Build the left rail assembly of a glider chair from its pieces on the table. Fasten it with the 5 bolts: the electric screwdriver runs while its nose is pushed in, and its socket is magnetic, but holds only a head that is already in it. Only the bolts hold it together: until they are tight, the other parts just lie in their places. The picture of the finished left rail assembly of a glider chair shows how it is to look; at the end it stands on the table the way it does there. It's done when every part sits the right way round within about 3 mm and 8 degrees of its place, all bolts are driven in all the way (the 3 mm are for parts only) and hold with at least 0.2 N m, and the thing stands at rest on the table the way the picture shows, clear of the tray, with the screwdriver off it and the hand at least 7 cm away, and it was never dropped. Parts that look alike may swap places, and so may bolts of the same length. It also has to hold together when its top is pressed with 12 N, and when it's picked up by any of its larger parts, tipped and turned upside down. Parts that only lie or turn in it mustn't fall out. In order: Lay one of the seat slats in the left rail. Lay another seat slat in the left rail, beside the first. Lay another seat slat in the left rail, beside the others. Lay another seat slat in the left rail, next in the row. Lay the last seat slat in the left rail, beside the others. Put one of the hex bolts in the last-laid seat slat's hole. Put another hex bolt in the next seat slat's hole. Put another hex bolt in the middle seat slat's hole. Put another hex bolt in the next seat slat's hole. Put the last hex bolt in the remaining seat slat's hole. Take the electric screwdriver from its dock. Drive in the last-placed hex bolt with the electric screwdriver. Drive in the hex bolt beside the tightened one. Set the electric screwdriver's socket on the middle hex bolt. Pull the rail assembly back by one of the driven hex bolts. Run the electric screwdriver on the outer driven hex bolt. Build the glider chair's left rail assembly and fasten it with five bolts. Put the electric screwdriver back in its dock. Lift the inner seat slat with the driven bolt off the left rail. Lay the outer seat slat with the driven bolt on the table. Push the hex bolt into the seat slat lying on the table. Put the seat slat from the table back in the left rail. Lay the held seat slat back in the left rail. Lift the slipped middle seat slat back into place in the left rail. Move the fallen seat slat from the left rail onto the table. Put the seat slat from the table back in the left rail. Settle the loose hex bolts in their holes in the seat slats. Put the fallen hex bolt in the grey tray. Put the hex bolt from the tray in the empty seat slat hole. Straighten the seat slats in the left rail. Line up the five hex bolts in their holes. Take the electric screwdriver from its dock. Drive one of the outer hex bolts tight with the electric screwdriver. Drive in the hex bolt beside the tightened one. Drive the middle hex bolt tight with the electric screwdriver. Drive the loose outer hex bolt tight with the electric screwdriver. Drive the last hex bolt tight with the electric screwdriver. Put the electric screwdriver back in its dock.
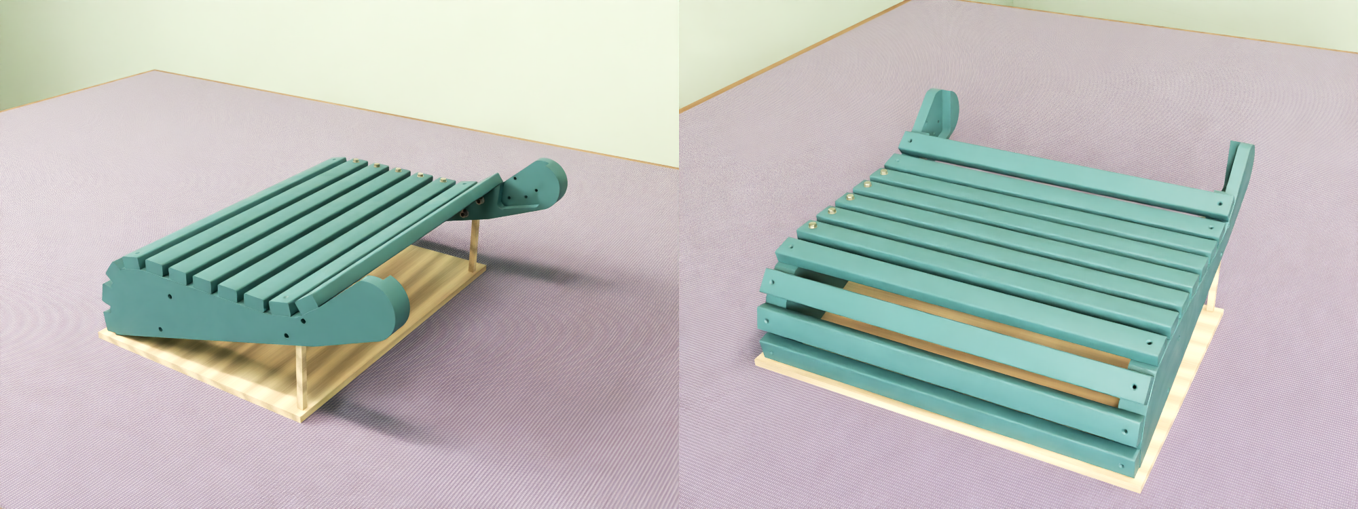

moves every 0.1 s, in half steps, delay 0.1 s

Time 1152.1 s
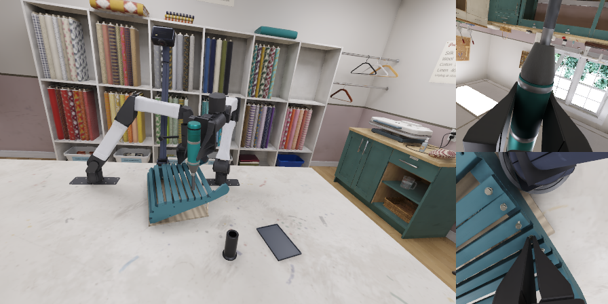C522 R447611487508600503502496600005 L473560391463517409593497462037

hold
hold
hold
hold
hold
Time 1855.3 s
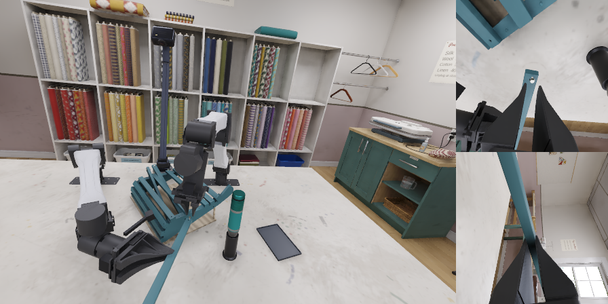C522 R472603346596501472505401514010 L476604380489596473598506482016

hold
hold
hold
hold
hold
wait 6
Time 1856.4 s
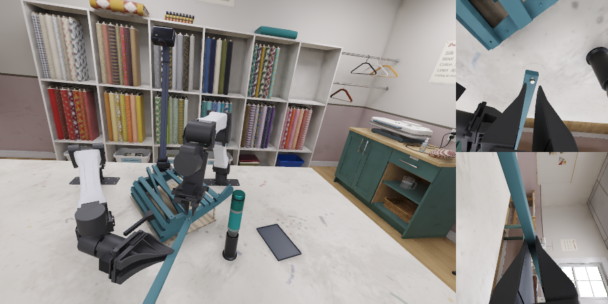C522 R472603346596501472505401514010 L476604380489596473598506482016

hold
hold
hold
hold
hold
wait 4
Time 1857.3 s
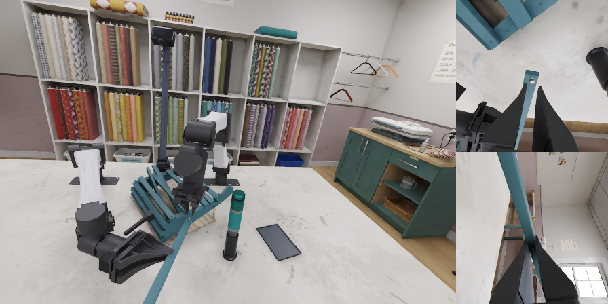C522 R472603346596501472505401514010 L476604380489596473598506482016

hold
hold
hold
hold
hold
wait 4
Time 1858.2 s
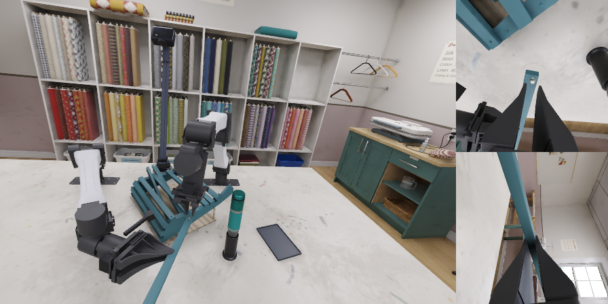C522 R472603346596501472505401514010 L476604380489596473598506482016

hold
hold
hold
hold
hold
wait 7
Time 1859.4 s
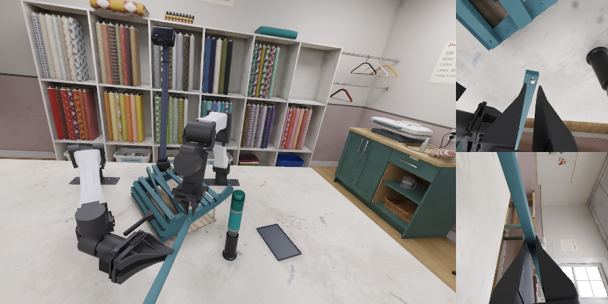C522 R472603346596501472505401514010 L476604380489596473598506482016

hold
hold
hold
hold
hold
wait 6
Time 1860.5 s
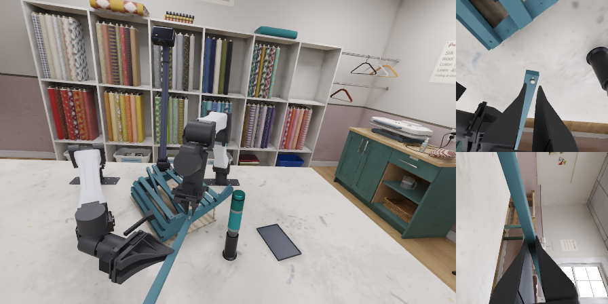C522 R472603346596501472505401514010 L476604380489596473598506482016

L494510500504500501500
L496520501506498500500
L498528499508496500500
L498532499511494499500
L498538499
L498538499511494499500
L498534501511494499500
hold
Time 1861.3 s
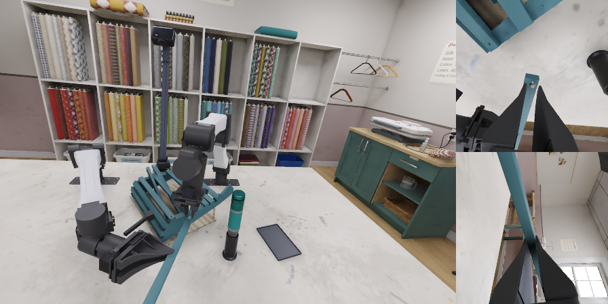C522 R472603346596501472505401514010 L476607380490596475598506483016

hold
L498520501506496500500
hold
hold
hold
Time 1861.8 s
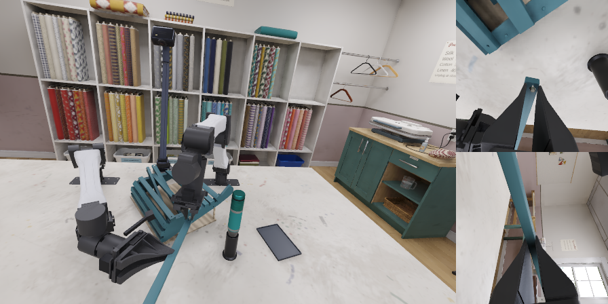C522 R472603346596501472505401514010 L476608380490597476599507485016

hold
hold
hold
hold
hold
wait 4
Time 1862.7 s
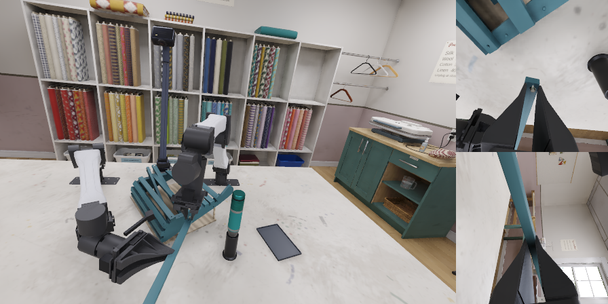C522 R472603346596501472505401514010 L476608380490597476599507485016

hold
hold
hold
hold
hold
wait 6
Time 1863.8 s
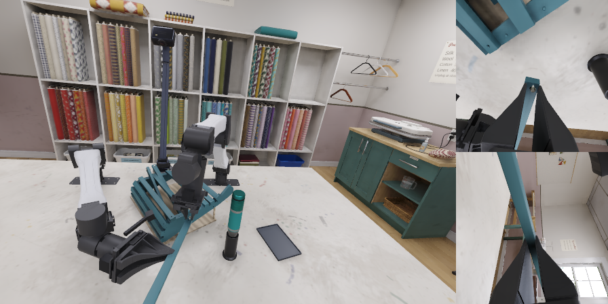C522 R472603346596501472505401514010 L476608380490597476599507485016

hold
L498514501504498499484
L500508500502500501500
L499500502500500500500
L502498501
hold
L499498502
L499498502
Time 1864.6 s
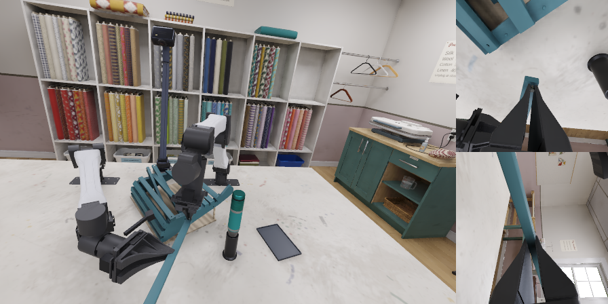C522 R472603346596501472505401514010 L476608380490597476599507485006

hold
R506490495
hold
hold
hold
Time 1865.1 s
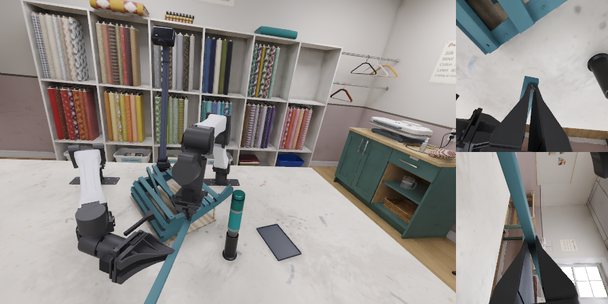C522 R472603346596501472505401514010 L476608380490597476599507485006

hold
hold
R506494495497502497500
hold
hold
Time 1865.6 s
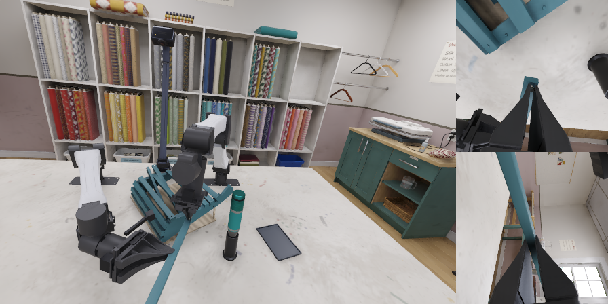C522 R472603346596500472505401515010 L476608380490597476599507485006

hold
hold
hold
hold
R503492497
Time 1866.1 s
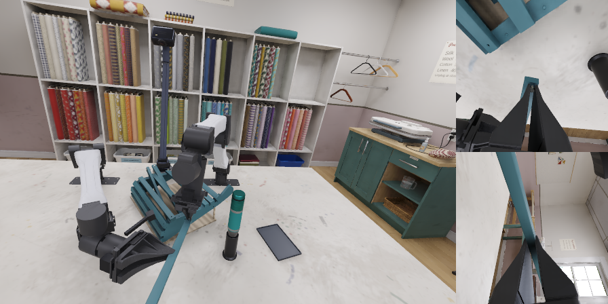C522 R473603346596500472505401515010 L476608380490597476599507485006

hold
hold
hold
hold
hold
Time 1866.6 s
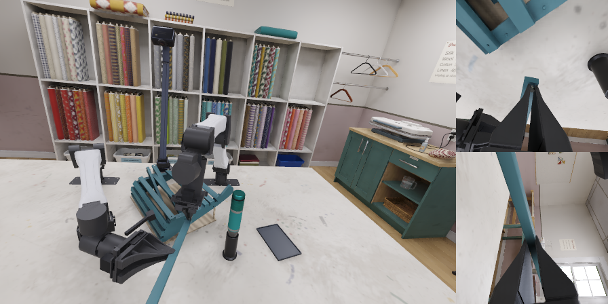C522 R473603346596500471505401515010 L476608380490597476599507485006

hold
hold
hold
hold
hold
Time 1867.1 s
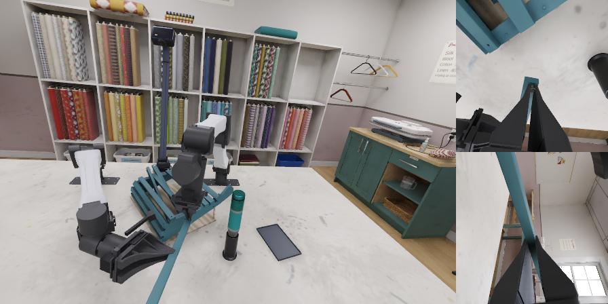C522 R473603346596500471505401515010 L476608380490597476599507485006

hold
hold
hold
hold
hold
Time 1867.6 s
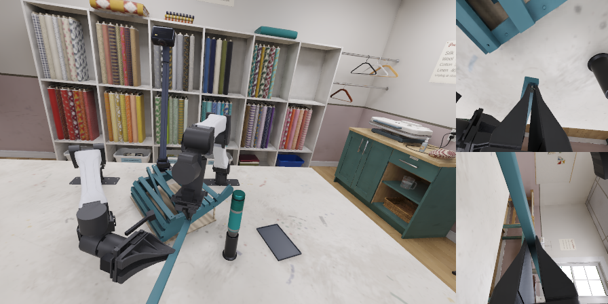C522 R473603346596500471505401515010 L476608380490597476599507485006

hold
hold
hold
hold
hold
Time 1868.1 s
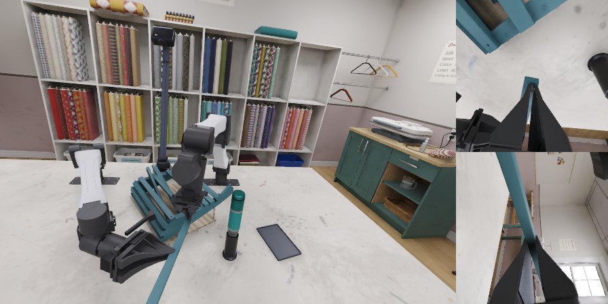C522 R473603346596500471505401515010 L476608380490597476599507485006

hold
hold
hold
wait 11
L499494502500500500500
L501482502496500501500
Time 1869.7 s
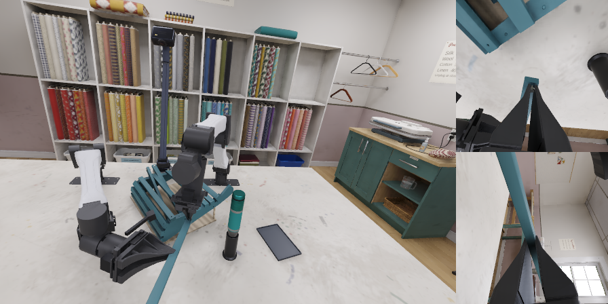C522 R473603346596500471505401515010 L476607380490596476599506485006

L501474502494500500500
L501470502493500502500
L499468504
L499466504
L497466503491500502500
L499464504
L499462504
L501460504
L501462504491500502500
hold
L499462504491500502500
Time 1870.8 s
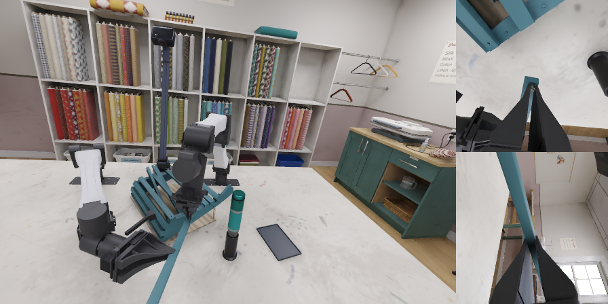C522 R473602346596500471504401514010 L476606380490596475599506485006

L500462506
L500460506
L501460504491500503500
hold
hold
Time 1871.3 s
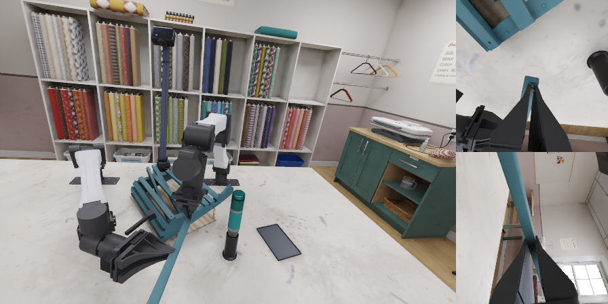C522 R473602346596500471504401513010 L476606380490596474599506485006

L499466504491500502500
hold
hold
hold
hold
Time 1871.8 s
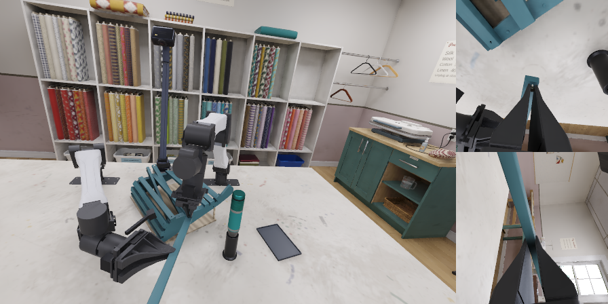C522 R473602346596500471503401513010 L476605380490596474599506485006

hold
hold
hold
hold
hold
